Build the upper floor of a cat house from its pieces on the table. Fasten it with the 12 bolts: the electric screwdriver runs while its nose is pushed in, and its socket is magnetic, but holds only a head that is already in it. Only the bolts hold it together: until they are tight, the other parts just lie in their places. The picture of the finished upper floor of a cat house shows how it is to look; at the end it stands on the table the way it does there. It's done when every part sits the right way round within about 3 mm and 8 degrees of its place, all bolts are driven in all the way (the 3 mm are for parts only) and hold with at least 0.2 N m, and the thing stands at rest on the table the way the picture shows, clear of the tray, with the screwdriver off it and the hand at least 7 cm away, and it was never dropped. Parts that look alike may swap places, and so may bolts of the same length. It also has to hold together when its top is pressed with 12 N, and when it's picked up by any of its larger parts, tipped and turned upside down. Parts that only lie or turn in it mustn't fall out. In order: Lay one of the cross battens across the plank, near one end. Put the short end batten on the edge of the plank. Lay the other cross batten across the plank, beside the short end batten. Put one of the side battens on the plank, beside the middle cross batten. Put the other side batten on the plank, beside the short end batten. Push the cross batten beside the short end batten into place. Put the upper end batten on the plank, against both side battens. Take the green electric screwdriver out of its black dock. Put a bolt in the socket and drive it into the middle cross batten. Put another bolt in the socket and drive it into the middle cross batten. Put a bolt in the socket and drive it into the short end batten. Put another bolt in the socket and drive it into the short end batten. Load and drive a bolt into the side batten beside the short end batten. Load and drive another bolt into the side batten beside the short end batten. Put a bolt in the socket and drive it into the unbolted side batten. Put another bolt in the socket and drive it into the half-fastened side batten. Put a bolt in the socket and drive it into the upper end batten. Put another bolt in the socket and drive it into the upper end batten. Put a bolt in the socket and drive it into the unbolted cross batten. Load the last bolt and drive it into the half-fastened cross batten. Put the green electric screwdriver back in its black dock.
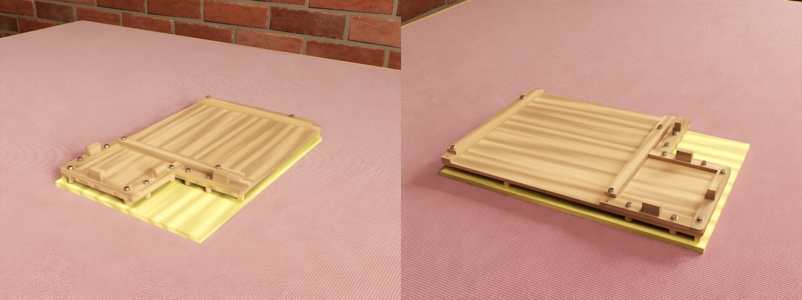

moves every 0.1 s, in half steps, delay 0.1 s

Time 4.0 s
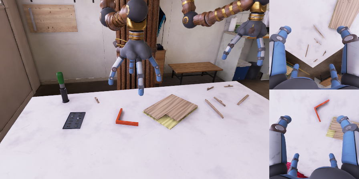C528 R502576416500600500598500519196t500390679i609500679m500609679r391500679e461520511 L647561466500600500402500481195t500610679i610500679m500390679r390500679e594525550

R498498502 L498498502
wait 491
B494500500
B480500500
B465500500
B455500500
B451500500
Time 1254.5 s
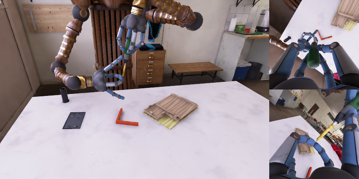C528 R484600470598499520520500402001t500490663i633500668m500510662r367500667e355612541 L492557471477597495595523522029t500525678i526501678m501476678r477500678e591524524

Ri502500498r498500499 Lt504472482
R498498502 Lt504472482
R494498503 Lt504472482
R488500501 Lt504472482
R478500498i507500495r499500499 Lt504472482
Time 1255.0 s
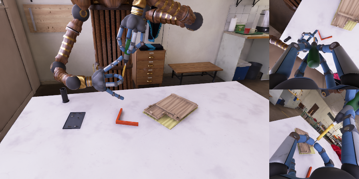C528 R483600470598499519519500402004t500488663i630500670m500512663r365500666e355612542 L492557471477597495595524522029t500525678i526501678m501476678r477500678e592525524

R465500496i511500492r494500495e486492501 Lt504472482
R455502491492498503500i508500494r492500494 L504498502t504472482
R448504487485494508500i506500495r492500494 L506500501t504472482
R450510485471490515500i506500494r495500496 L520510496500500498500t504472482
R456516483456486521500i508500493r498500498e460452448 L533522490500500496500t504472482
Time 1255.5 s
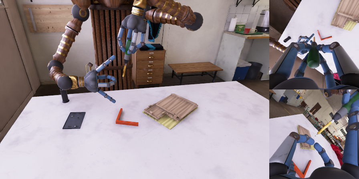C528 R472602467597505522522492403004t500488663i639500664m500512663r356500659e350610542 L493557471477597495595523522029t500525678i526501678m501476678r477500678e592525525

R460520482446482526500 L549534487501498494500t504472482
R462520482443478528500r498500498 L563544483501500492500t504472482
R466520480443474528500r496500496e469434437 L570548480499500492500t504472482e523516526
R468522479445472530500 L572548480499500492500t504472482i456501468
R470522483447470528500 L572548480501500490500t504472482
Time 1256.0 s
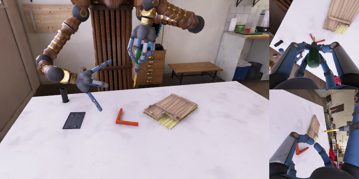C528 R461609462588538528544456421004t500488663i646500658m500512663r357500660e340595528 L507568466483598496596518522029t500525678i526501678m501476678r477500678e597529531

R472522485451468527500 L572550480501500490500t504472482
R470522485453466527500e488436447 L572552480501500492500t504472482e516514520
R468522485453462529500 L574554480501500492500t504472482
R466522484453458531500 L574552480501498490500t504472482
R466526484455456531500 L573548482501500492500t504472482
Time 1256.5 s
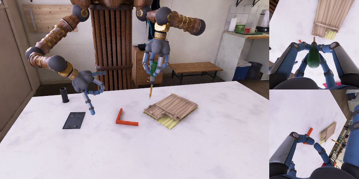C528 R451618456561575526579444473004t500488663i646500657m500512663r357500660e336579514 L530585459491600498597509522029t500525678i526501678m501476678r477500678e603534537

R466528484459454531500 L565544485501500492500t504472482e507508511
R466528485463452532500 L557540486t504472482
R468526485465450534500e515436450 L543532489500500496500t504472482
R470526483468448536500 L531526493t504472482
R466528482471452533500 L521518494t504472482
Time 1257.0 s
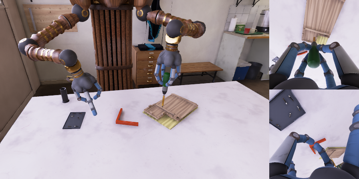C528 R440627451526596514590471532004t500488663i646500657m500512663r357500660e336563503 L546598454496600500597504522029t500525678i526501678m501476678r477500678e605538542

R464532480477456531500 L516512496t504472482
R457542476482466524500 L510508499t504472482
R451554475488478517500e503490494 L504504500t504472482i456501469
R447558475493490509500 L500500500500500498500t504472482
R452554479496498502500 Lt504472482
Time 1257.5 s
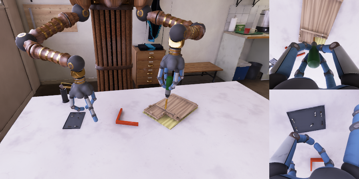C528 R428640443501600502577498563004t500488663i646500657m500512663r357500660e339554497 L549601453496600499597504523029t500525678i526501678m501476678r477500678e606540543

R462542486498500500500 Lt504472482r526500484
R477526490 Lt504472482
R490510497 Lt504472482
R498502500 Lt504472482
Lt504472482
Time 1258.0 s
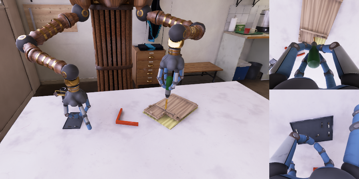C528 R420648440500600501577499564004t500488663i646500657m500512663r357500660e337558500 L549601453497600499597503523029t500525678i526501678m501476678r477500678e606540543

Lt504472482i457501469
Lt504472482
Lt504472482
Lt504472482
Lt504472482
Lt504472482
Lt504472482
Lt504472482
Lt504472482r527501484
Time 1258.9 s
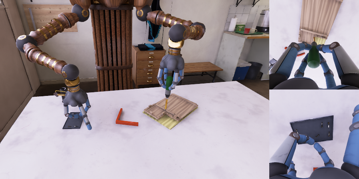C528 R421648440500600501577499564004t500488663i646500657m500512663r357500660e337558500 L549601453497600499597503523029t500525678i526501678m501476678r477500678e606540543

Lt504472482
Lt504472482
Lt504472482
Lt504472482
Lt504472482
Lt504472482
Lt504472482
Lt504472482
Lt504472482
Lt504472483
Lt504472483
Lt504472483
Lt504472483
Lt504472483
Lt504472483
Lt504472483
Lt504472483
Lt504472483
Lt504472483
Lt504472483
Lt504472483
Lt504472483
Lt504472483
Lt504472483
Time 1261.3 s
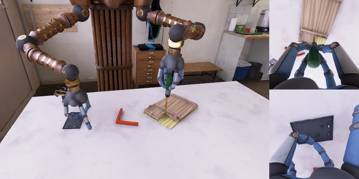C528 R421648440500600501577499564004t500488663i646500657m500512663r357500660e337558500 L549601453497600499597503523029t500525678i526501678m501476678r477500678e606540543

Lt504472483
Lt504472483
Lt504472483
Lt504472483
Lt504472483i457500470
Lt504472483
Lt504472483
Lt504472482i457501469
Lt504472482
Lt504472483
Lt504472483i457501470
Lt504472483
Lt504472483
